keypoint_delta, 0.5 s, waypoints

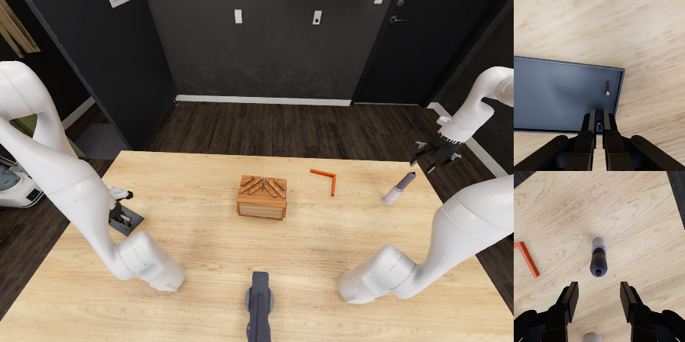R 625 552 488, 0 100 0, 84 0 -55, 50. L -556 785 359, 5 100 -6, 94 -7 -34, 6. Camera 1581, 0 77 64, 100 0 0

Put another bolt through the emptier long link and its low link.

L565378597557481482578490491
